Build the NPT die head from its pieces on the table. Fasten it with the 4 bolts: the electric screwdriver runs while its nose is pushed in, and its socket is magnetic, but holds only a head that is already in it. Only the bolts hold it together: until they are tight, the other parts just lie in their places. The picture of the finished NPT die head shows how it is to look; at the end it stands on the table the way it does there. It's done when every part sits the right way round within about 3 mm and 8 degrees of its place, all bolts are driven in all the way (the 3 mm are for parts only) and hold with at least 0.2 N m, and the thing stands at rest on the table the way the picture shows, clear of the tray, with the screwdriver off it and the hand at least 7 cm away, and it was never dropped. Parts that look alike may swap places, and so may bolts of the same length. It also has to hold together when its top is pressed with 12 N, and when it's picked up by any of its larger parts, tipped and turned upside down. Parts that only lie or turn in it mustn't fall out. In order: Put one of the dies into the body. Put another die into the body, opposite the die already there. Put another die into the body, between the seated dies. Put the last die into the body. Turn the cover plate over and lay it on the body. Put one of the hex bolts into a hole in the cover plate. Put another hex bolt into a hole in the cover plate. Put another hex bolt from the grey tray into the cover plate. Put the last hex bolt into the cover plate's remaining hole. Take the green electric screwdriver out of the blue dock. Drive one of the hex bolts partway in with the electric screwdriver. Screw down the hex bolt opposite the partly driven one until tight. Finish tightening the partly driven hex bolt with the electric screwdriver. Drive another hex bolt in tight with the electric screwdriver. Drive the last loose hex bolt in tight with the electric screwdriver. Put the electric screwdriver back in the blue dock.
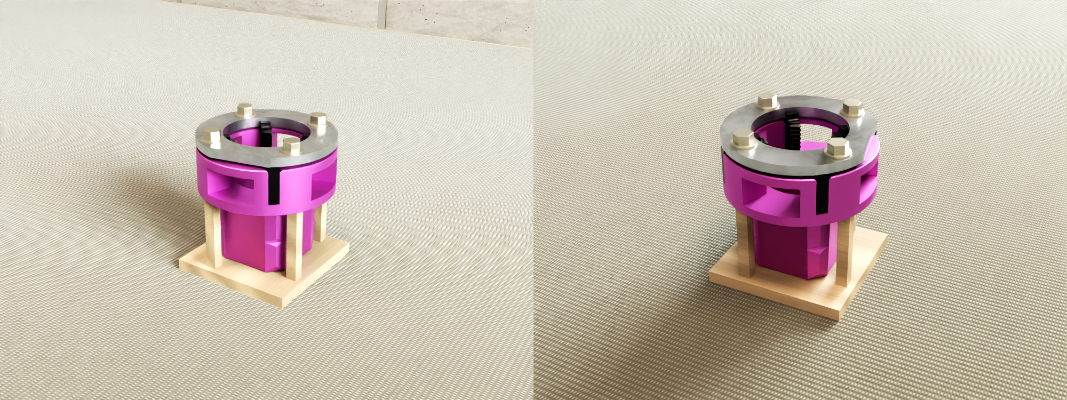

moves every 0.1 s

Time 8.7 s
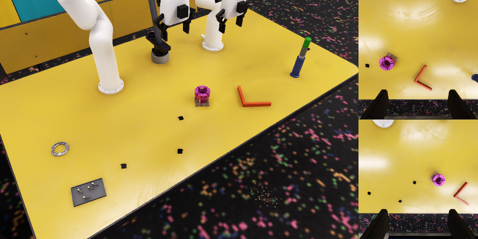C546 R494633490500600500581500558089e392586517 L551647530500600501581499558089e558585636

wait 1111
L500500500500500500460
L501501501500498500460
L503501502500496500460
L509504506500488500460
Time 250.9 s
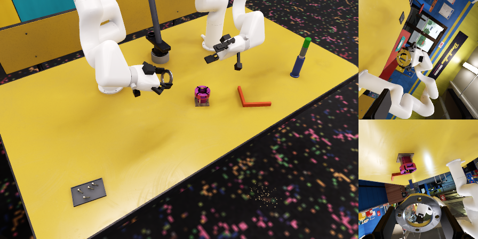C546 R486674480574542553454472585071e404583524 L530662503419497442531413460084e552585605

R548486523500496482500
R549485523500497482500
R548485521500498481500
R547485522500498481500
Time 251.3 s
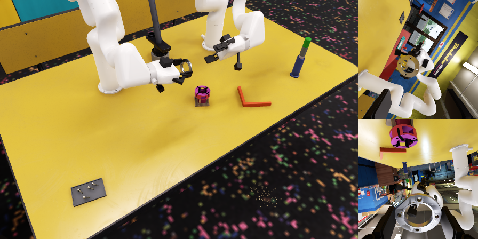C546 R505667489579522557444486582071e410583520 L530662503419498442531413460084e552585605

R546486521500499482500
R542487519499500484500
R536489517499500486500
R524493511500501490500
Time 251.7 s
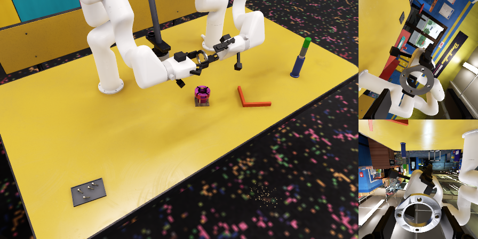C546 R521662497581506559441498581071e418584516 L530662503419498442531413460084e552585605

R514497507
R506499501500501498500
R502500500
hold
hold
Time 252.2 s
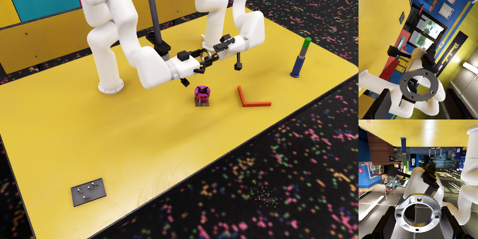C546 R523662498581504558442500581071e420584516 L530662503419498442531413460084e552585605

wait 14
L499500499
L498499498
L495499496500500501500
L492499494
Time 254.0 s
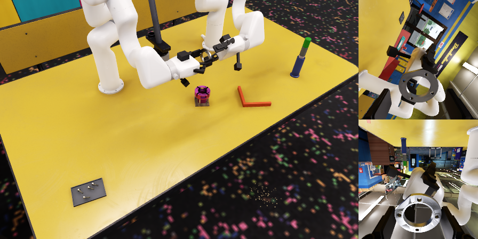C546 R523662498581504558442500581071e420584516 L529662502419497442531414461084e552585604

L490500493
L491499493
L494500496
L497500498499500500460
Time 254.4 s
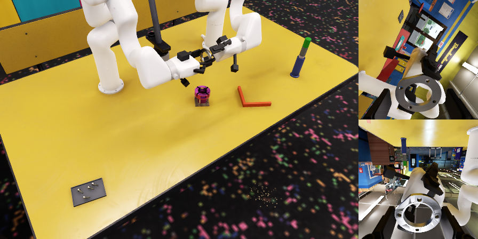C546 R523662498581504558442500581071e420584516 L525662499418497442532414460084e552585603

L499500499499499500460
L499500499500500500460
hold
L501500500500500500460
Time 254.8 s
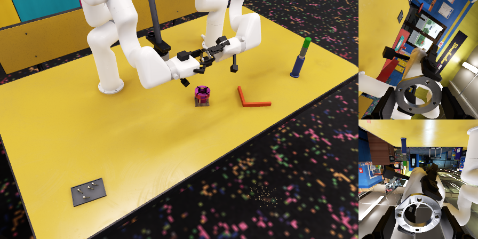C546 R523662498581504558442500581071e420584516 L525662499419496442532414461072e552585603

L501500500500500500490
L501500500500500500490
L500500500500500500490
hold
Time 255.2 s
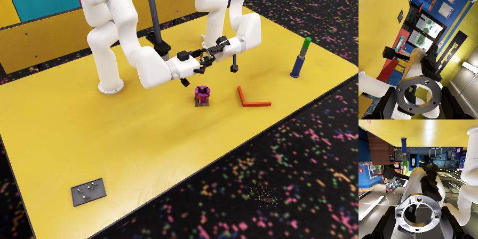C546 R523662498581504558442500581071e420584516 L525662499419496442532414461071e552585603

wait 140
R500500500500500500514
R500500500500500500513
hold
hold
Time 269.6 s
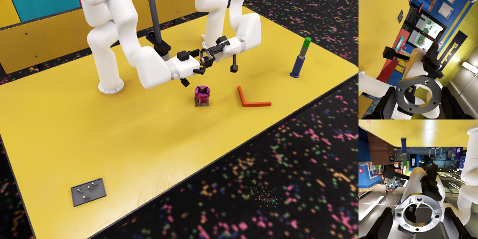C546 R523662498581504558442500581084e420584516 L525662499419496442532414461071e552585603

hold
hold
hold
R498500498
R495500496500500500460
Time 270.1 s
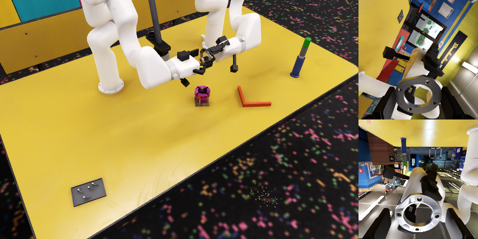C546 R523662498581504558442500581084e420584516 L525662499419496442532414461071e552585603

R488500491500500500460
R482499487499500500460
R478502482495500499460 L500501500500500498500
R478505479490500499460 L500502500500500496500
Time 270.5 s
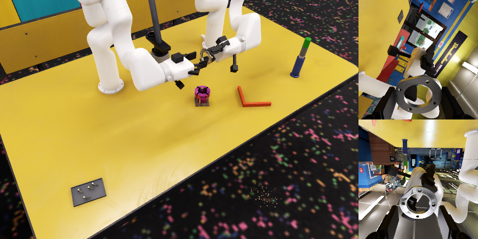C546 R518662494581504558442501581064e418584515 L525662499419497442531413461071e552585603

R474510474485500499460 L499507499500500488500
R470512467479501498461 L498514499499501478500
R466515462475500499500 L497521499499504466500
R465515461474499499500 L498527499500506459500
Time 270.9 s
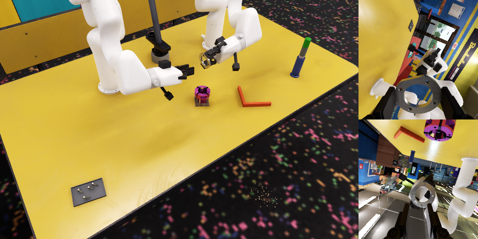C546 R505667480582518554443526578023e415583515 L524668499419519444504408462071e550584608

R465515460474498500500 L498528498501509455500
R464516459473497500500 L499530499502512454500
R465515460473496500500 L499529499503516454500
R465515460474496500500 L500529500505518456500
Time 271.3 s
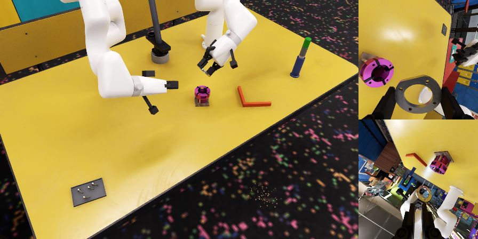C546 R490673464581536546441553561011e414584514 L524680499438566458444425465071e546583611

R466515460475495501500 L498528499507521459500
R465515460475495502500 L499527499509523462500
R466515462476494502500 L499527500511523465500
R464515459475493502500 L499529501513524467500
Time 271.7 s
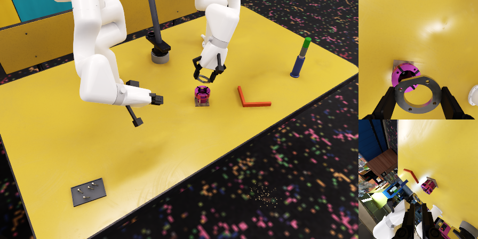C546 R476679448578552536437570535011e415584511 L524691498473594481406469484071e545585603

R465516460475492503500 L501529501513520473500
R464515458474492503500 L502527501510515481500
R465514460475492504500e510504487 L502520501506508489500
R463515459476491505500 L500514500
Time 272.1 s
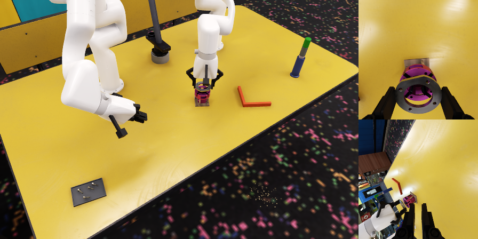C546 R461685431572565523433574501011e418586505 L524701499498600498400498503071e543589591

R464514459476490505500 L500506500
R464515458476490506500
R464516458476490506500
R465515460477489507500 L500500500
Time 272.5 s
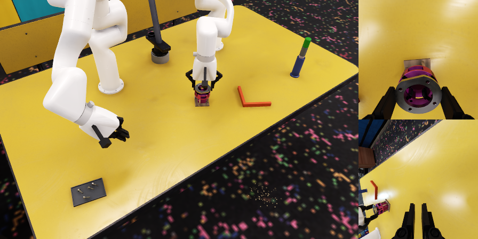C546 R447691414564576509430563467011e423589498 L524703499500600499400500504071e543590590

R463516460477489508500
R464514460478489508500
R464516461478488509500
R464515460478488509500
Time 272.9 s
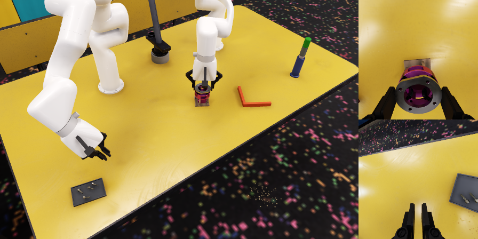C546 R431698397555583494432540438011e425593489 L524703499500600499400500504071e543590590

R465516460479488510500
R464517460480488511500
R469521465482489510500
R474525472485491509500e503518478
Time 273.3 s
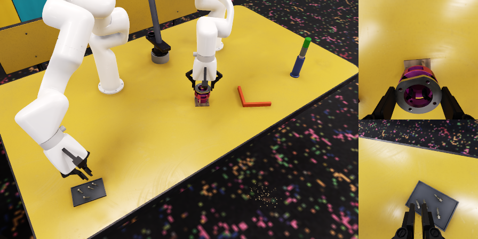C546 R417705381546587479441512420011e425600479 L524703499500600499400500504071e543590590

R483527481489494506500
R493523489494497503500
R497517495
R501509498
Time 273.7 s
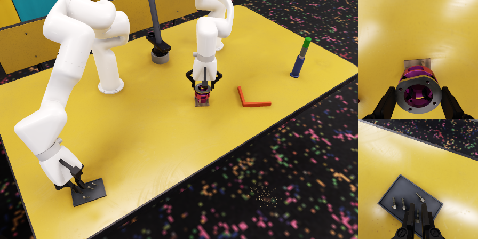C546 R412714375542587474446501416011e426606473 L524703499500600499400500504071e543590590

hold
R499501501
hold
hold
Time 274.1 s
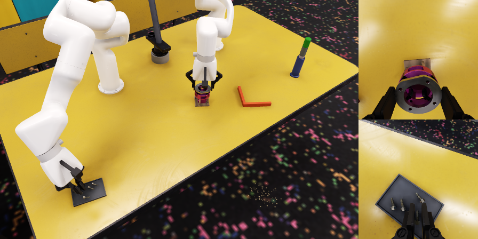C546 R412715376542587473446500416011e426606472 L524703499499600499400500504071e543590590

R501500500
hold
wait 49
R501501500 L500500500501500499500
R501502500
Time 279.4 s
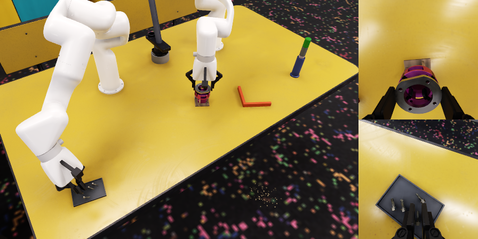C546 R413715376542587473446500416011e426606472 L524703499500600499400500504071e543590589

R501504500 L499501500
R500505500 L500503500
R499506500 L500504500
R500505500 L500504500
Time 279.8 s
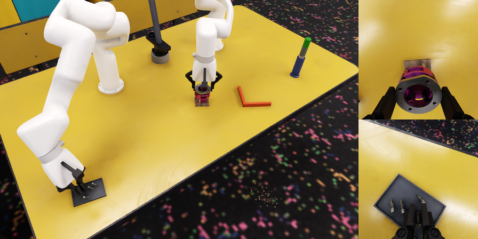C546 R413717376542587473446501416011e426607471 L524704499500600500400500504071e543590589

R500504500 L500503500
R500503500 L500503501
L500502500
R501501500
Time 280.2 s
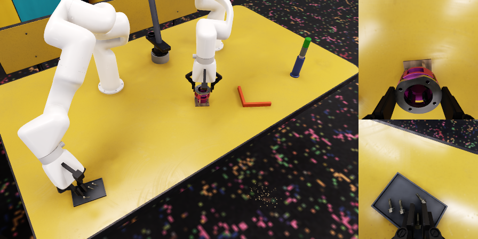C546 R413719376542587473446501416011e426608471 L524705499500600500400500504071e543590588

L500501500
L500502500
hold
L500503500
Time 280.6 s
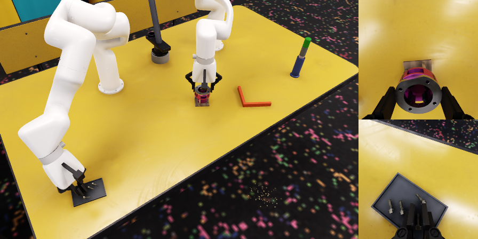C546 R413719376542587473446501416011e426608471 L524705498501600500400501504071e543590588

L500500500
hold
hold
hold
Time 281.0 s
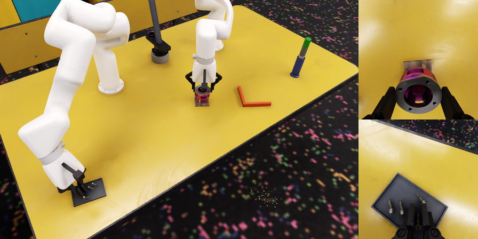C546 R413719376542587473446500416011e426608471 L524705498500600500400500504071e543590588

hold
hold
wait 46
R500500500500500500489 L500500500500500500514
L500500500500500500511
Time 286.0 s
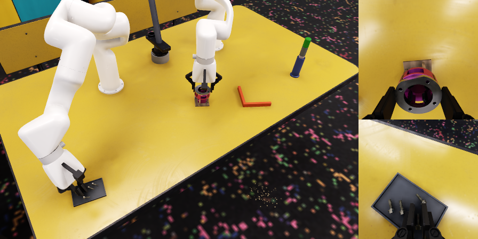C546 R413719376542587473446500416011e426608471 L524705498500600500400500504071e543591588

hold
hold
hold
hold
